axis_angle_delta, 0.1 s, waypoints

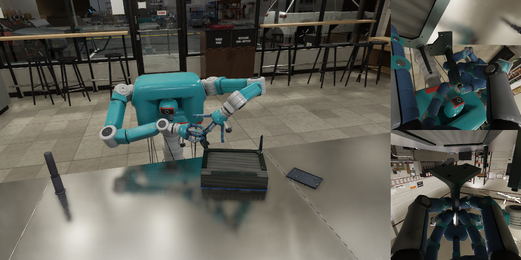R 462 146 205, 42 90 -10, -60 36 71, 14, tips 0 -15 121, 14 0 120, 0 13 120, -13 0 120. L 470 164 235, -28 -58 -77, 91 -42 -1, 34, tips 0 23 123, 93 0 111, 0 -24 123, -95 0 109. Base. Camera 1565 -39 793, -89 12 -45, 14 99 -3

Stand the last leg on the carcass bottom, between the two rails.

right position: 0.0 -0.1 0.0; rotation: -0.76 0.63 -0.18 0.4; gripper: 0.0; thumb: 0.1 0.7 -0.4; index: -1.0 0.0 -0.5; middle: 0.4 -0.7 -0.4; ring: 0.7 0.0 -0.4
left position: 0.0 -0.2 -0.3; rotation: 0.74 -0.64 0.18 0.6; gripper: 3.4; thumb: 0.0 0.0 0.0; index: 0.3 0.0 -0.3; middle: 0.0 0.1 0.0; ring: -0.1 0.0 -0.1
base: 0.0 0.0 -0.1
